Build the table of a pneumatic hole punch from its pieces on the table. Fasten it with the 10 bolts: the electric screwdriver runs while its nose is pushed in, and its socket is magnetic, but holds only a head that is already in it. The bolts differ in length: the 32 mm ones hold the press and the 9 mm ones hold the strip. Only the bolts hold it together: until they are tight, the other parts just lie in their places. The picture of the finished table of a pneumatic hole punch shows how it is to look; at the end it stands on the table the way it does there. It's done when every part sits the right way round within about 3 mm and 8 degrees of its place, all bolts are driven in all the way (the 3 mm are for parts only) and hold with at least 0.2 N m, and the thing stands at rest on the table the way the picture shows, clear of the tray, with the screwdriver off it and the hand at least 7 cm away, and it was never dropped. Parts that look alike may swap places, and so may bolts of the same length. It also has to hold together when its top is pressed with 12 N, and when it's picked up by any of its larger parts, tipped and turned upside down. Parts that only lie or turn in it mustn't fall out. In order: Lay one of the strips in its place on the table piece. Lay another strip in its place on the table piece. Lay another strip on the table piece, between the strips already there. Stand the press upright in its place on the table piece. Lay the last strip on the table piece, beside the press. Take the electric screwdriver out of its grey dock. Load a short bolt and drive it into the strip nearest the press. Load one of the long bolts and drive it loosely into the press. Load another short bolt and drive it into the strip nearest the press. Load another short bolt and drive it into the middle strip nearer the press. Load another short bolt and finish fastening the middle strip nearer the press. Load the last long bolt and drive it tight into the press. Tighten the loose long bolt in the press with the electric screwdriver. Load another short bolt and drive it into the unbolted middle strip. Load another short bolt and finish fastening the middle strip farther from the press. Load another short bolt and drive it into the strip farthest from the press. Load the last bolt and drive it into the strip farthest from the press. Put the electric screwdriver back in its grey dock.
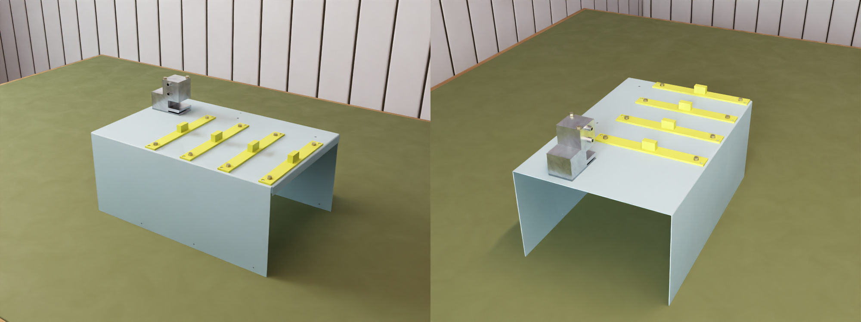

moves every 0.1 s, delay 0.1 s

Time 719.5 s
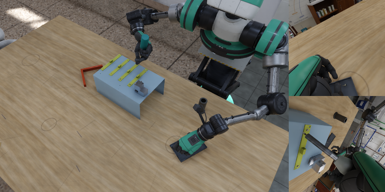C551 R491688452464538415591535477000t516551620i524546624m505537619r490539572l478538570e501702566 L537740372483596524582500558002t518466606i518440608m507457574r490460566l479461559e642712408

R497516501
R500512501
R501503501501500500500
hold
hold
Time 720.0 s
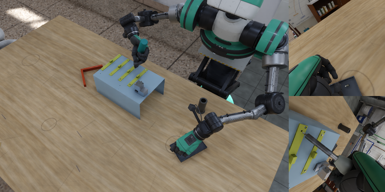C551 R490695453473539412592538489000t516551620i524546624m505537619r490539572l478538570e501704565 L537742371488598518582499558002t518466606i518440608m507457574r490460566l479461559e640711408

hold
hold
hold
hold
hold
hold
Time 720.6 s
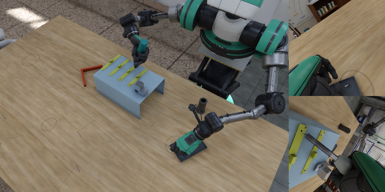C551 R490695453474540412592538490000t516551620i524546624m505537619r490539572l478538570e501704564 L537742371488598518582499558002t518466606i518440608m507457574r490460566l479461559e640712408

hold
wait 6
R501499501500500500500
hold
hold
R501499500
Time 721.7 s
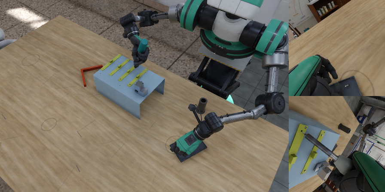C551 R490695453473539412592538489000t516551620i524546624m505537619r490539572l478538570e501704565 L537742371488598518582499558002t518466606i518440608m507457574r490460566l479461559e640712408

R502502499
R502504499
R502505500
R501503500
R500502500
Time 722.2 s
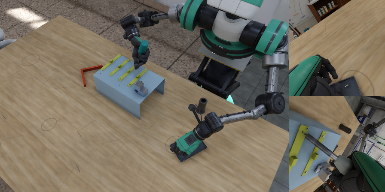C551 R491697453473539412592538489000t516551620i524546624m505537619r490539572l478538570e502705565 L537742371488598518582499558002t518466606i518440608m507457574r490460566l479461559e640712408

R500501500
R501500500
hold
hold
R500499500
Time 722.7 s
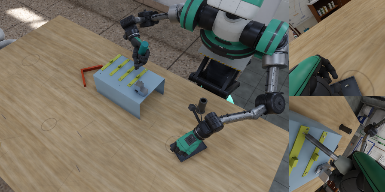C551 R491697453473540412592538490000t516550620i524546624m505537619r490539572l478538570e502705565 L537742371488598518582499558002t518466606i518440608m507457574r490460566l479461559e640711408

R501499499
hold
hold
R501498500498500499500i490475484
R499495502495500497500
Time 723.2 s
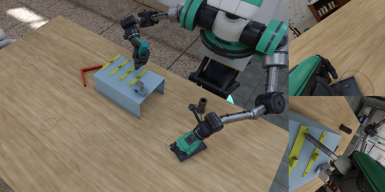C551 R491697453473540412592538490000t516550620i524546624m505537619r490539572l478538570e502705564 L537742371488598518582499558002t518466606i518440608m507457574r490460566l479461559e640712408

R497493506491500495500
R495491510488500493500
R495490512486500493500
R494491512486500493500
R494493512487501493500
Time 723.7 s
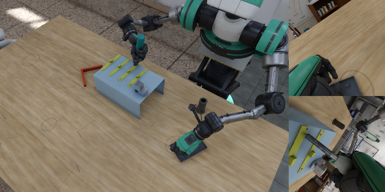C551 R489693457477525406595528484000t516550620i524546624m505537619r490539572l478538570e507714566 L537742371488598518582499558002t518466606i518440608m507457574r490460566l479461559e640712408

R494495512488501493500
R495496511490500494500
R497497507494500496500
R498498504497501498500
hold
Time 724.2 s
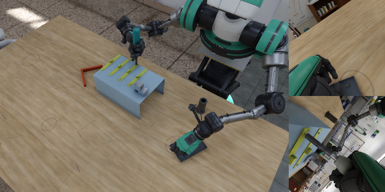C551 R486690462478511403597516480000t516550620i524546624m505537619r490539572l478538570e515724565 L537742371488598518582499558002t518466606i518440608m507457574r490460566l479461559e640712408

hold
hold
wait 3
R501501500
R501503500
R501504500
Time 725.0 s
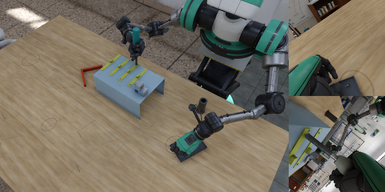C551 R486690462478510403597516479000t516550620i524546624m505537619r490539572l478538570e516725565 L537742371488598518582499558002t518466606i518440608m507457574r490460566l479461559e640711408

R500504500
hold
hold
R500503500
hold
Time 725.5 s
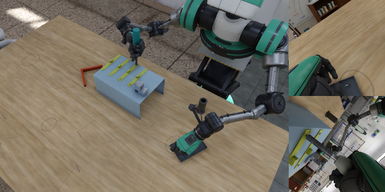C551 R486691462478511403597516480000t516550620i524546624m505537619r490539572l478538570e516725565 L537742371488598518582499558002t518466606i518440608m507457574r490460566l479461559e640712408

hold
hold
R501503500
hold
hold
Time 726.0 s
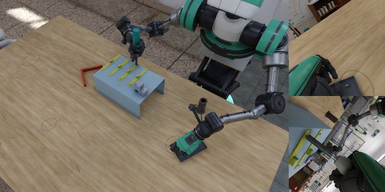C551 R486692462478511403597516480000t516550620i524546624m505537618r490539572l478538570e516725565 L537742371488598518582499558002t518466606i518440608m507457574r490460566l479461559e640712408

hold
R500503500
hold
hold
hold
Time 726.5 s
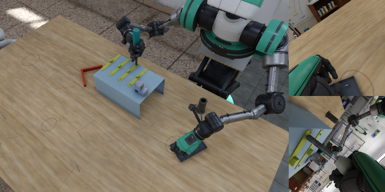C551 R486692462478511403597516480000t516550620i524546624m505537618r490539572l478538570e516725565 L537742371488598518582499558002t518466606i518440608m507457574r490460566l479461559e640712408

R500503501
hold
R501503500
hold
R500503500
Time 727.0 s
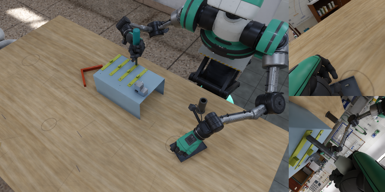C551 R486692462478511403597516480000t516550620i524546624m505537618r490539572l478538570e516725565 L537742371488598518582499558002t518466606i518440608m507457574r490460566l479461559e640712408

R500503500
hold
hold
R500504500
hold
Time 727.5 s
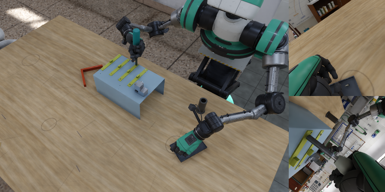C551 R486692462478511403597516480000t516550620i524546624m505537618r490539572l478538570e516725565 L537742371488598518582499558002t518466606i518440608m507457574r490460566l479461559e640712408

hold
hold
hold
hold
hold
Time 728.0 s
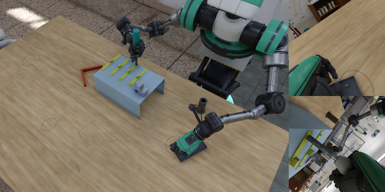C551 R486692462478511403597516480000t516550620i524546624m505537618r490539572l478538570e516725565 L537742371488598518582499558002t518466606i518440608m507457574r490460566l479461559e640712408

hold
R500504500
hold
R501503500
hold
hold
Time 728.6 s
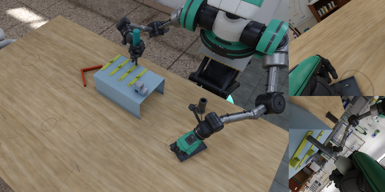C551 R486692462478511403597516480000t516550620i524546624m505537618r490539572l478538570e516725565 L537742371488598518582499558002t518466606i518440608m507457574r490460566l479461559e640711408

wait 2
Re519536448
R500502500
R500499498
R500496500
R500493501
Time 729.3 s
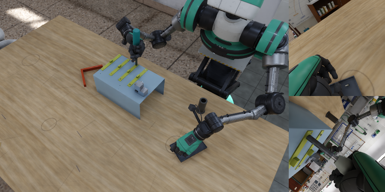C551 R486692462478511403597516480000t516550620i524546624m505537618r490539572l478538570e520734552 L537742371488598518582499558002t518466606i518440608m507457574r490460566l479461559e640712408

R500491500
R501488500
R501489500
hold
R500497500
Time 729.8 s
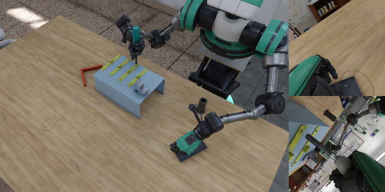C551 R486688462478510403597516479000t516551620i524546624m505537618r490539572l478538570e518732551 L537742371488598518582499558002t518466606i518440608m507457574r490460566l479461559e640712408

hold
hold
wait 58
L500501501500501500500
L500504502
L500510504500502500500
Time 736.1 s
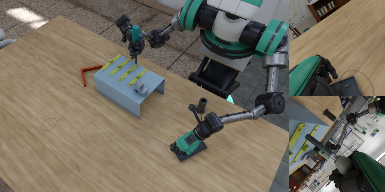C551 R486687462478510403597516479000t515551620i524546624m505537618r490539572l478538570e518732551 L537742371488598518582499557002t518466606i518440608m507457574r490460566l479461559e640712408

L499516506500503500500
L499519505500503500500
L499516503
L500510500
Ri490475484 L500504500
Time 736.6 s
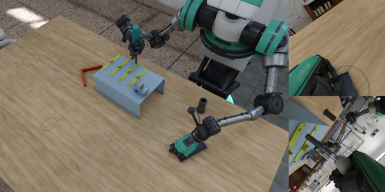C551 R486687462478510403597516479000t515551620i524545624m505537618r490539572l478538570e518732551 L536750373489598519584499554002t518466606i518440608m507457574r490460566l479461559e640714410

hold
hold
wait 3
L500501500
Rt514524485 L500503500
L500504501500501500500
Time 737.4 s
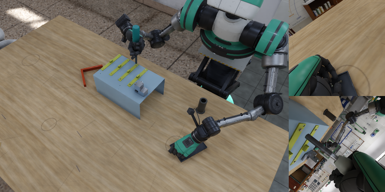C551 R486687462478510403597516479000t516551620i524546624m505537618r490539572l478538570e518732551 L536751373489598519584499554002t518466606i518440608m507457574r490460566l479461559e640715410

L501503501
L500503501
L500504500
L500499500
hold
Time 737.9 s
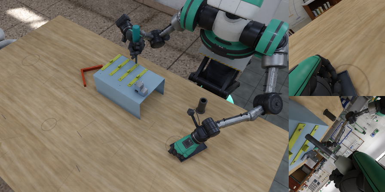C551 R486687462478510403597516479000t516550620i524546624m505537618r490539572l478538570e518732551 L536752373489598519584499554002t518466606i518441607m507457574r490460566l479461559e640715410

hold
hold
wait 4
L501502501
L501503501
L503503502i499499500
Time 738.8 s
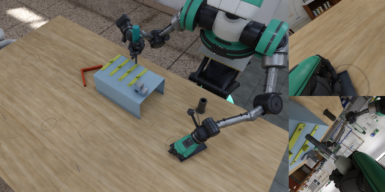C551 R486687462478510403597516479000t516550620i524546624m505537618r490539572l478538570e518732551 L536752373489598519585499553002t518466606i518441607m507457574r490460566l479461559e640715410

L504503503
L504502503i499499501
L504501503
L505501502
L505502502
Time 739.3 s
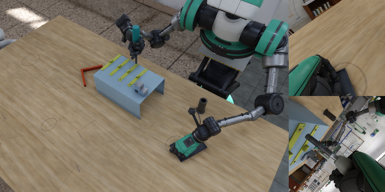C551 R486687462478510403597516479000t516550620i524546624m505537618r490539572l478538570e518732551 L537752375489598519585499553002t518466606i518440608m507457574r490460566l479461559e641716410

L505502502
L504501503i500501500
L504495501
L504488498i500502500
L505478495i500501500
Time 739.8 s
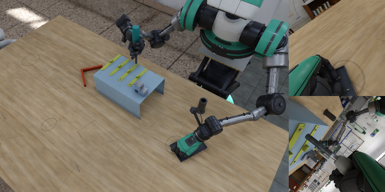C551 R486688462478510403597516479000t516550620i524546624m505537618r490539572l478538570e518732551 L540751375489598519584499554002t518466606i518440608m507457574r490460566l479461559e644716410

L506474495
L504477496
L501483497
L500491499
hold
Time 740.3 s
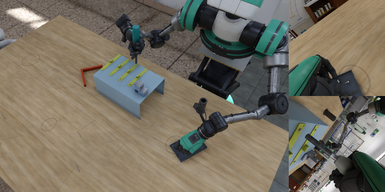C551 R486687462478510403597516479000t516550620i524546624m505537618r490539572l478538570e518732551 L541741373489598519584499554002t518466606i518440608m507457574r490460566l479461559e644713408

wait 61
L499501501
L497506502500498500500
L495512504500497500500
L494518505500496500500
L494519505500497501500
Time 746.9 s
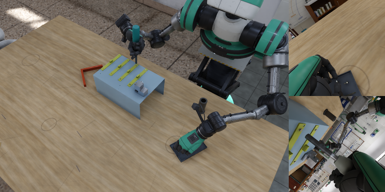C551 R486687462478510403597516479000t515550620i524546624m505537618r490539572l478538570e518732551 L540744374489598519583499555002t518466606i518440608m507457574r490460566l479461559e643714409

L496516504500498501500
L499510502
L500505501500499500500
hold
hold
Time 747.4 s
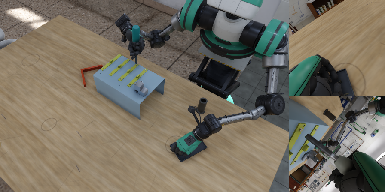C551 R486687462478510403597516479000t515550620i524546624m505537618r490539572l478538570e518732551 L538751375488598518581499558002t518466606i518440608m507457574r490460566l479461559e643717411

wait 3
L500500500
L500502500
L500503500
L501504500
L501504500
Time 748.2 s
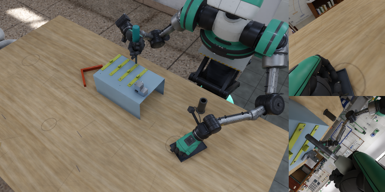C551 R486687462478510403597516479000t515550620i524546624m505537618r490539572l478538570e518732551 L538752375488598518581499558002t518466606i518440608m507457574r490460566l479461559e643717411

L501504500
L501504500
L501499500
hold
Li500500499
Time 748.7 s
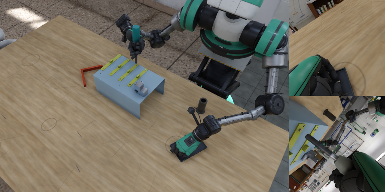C551 R486687462478510403597516479000t515550620i524545624m505537618r490539572l478538570e518732551 L538752375487598518581500558002t518466606i518441608m507457574r490460566l479461559e643717411

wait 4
L500500500
L501502501
hold
L502502501i500500501
L502502502500500499500
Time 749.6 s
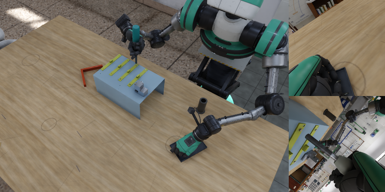C551 R486687462478510403597516479000t515550620i524545624m505537618r490539572l478538570e518732551 L538752375487598518581500558002t518465606i518440607m507457574r490460566l479461559e643717411

L503502502
hold
hold
Li500501500
Lt500496500i501505500
hold
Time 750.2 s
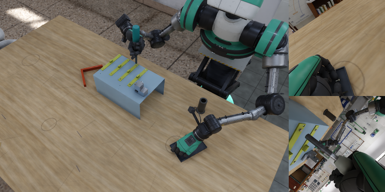C551 R486687462478510403597516479000t515550620i524545624m505537618r490539572l478538570e518732551 L539752376488598518581499558002t518465606i518440608m507457574r490460566l479461559e643717411

Li501505500
Li500505500
Lt500499500
Lt500498500
Lt500501500
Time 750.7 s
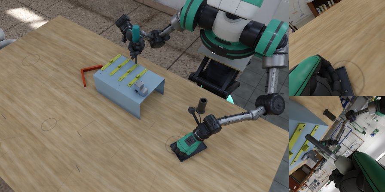C551 R486687462478510403597516479000t515550620i524545624m505537618r490539572l478538570e518732551 L539753376488598518581499558000t518461606i519448608m507457574r490460566l479461559e643717411

Lt500499499i501502499m500500499r500500499
Lt500497498i501504497m500500497r500500497l501500497
hold
Lt500496498i500504498m500500497r500500497
Lm500500497r500500497l500500498
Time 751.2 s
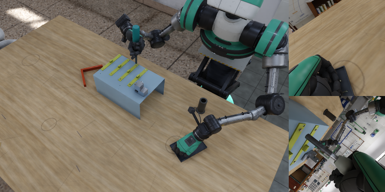C551 R486687462478510403597516479000t515550620i524545624m505537618r490539572l478538570e518732551 L539753376488598518581499558000t518461606i519448607m507457571r490460563l479461557e643717411

Lm500500497l500500498
L500500500m500500497r500500497l500500498
L501497501t500497499m500500497r500499497l500499498
L501493501m500500497
L501489500t500498499i500502499m500499498
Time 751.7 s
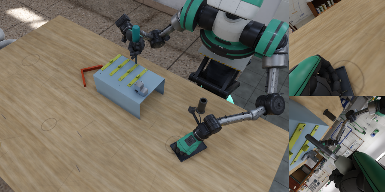C551 R486687462478510403597516479000t515550620i524545624m505537618r490539572l478538570e518732551 L539752376488598518581499558000t518461606i519449608m507457567r490460559l479460554e643717411

L501486500m500499500r500499500
L501487500
L501489500
Lm500500501
L500497500r500500501l500500501
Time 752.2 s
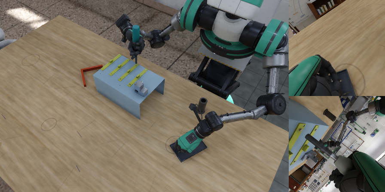C551 R486687462478510403597516479000t515550620i524545624m505537618r490539572l478538570e518732551 L539747376488598518581499558000t518461606i519449608m507456566r490459559l479460553e644716410

hold
hold
hold
hold
hold
hold
hold
hold
hold
Ri490475484
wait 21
L501498500
L501495500
L501491500
L500489500
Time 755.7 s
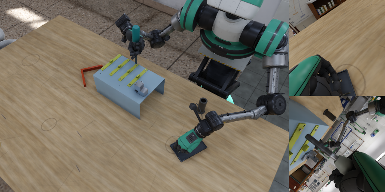C551 R486687462478510403597516479000t516550620i524546624m505537618r490539572l478538570e518732551 L539746376488598518581499558000t518461606i519449608m507456567r490459560l478460554e644716410

L500491500
L500495500
L500498500t501498499
hold
hold
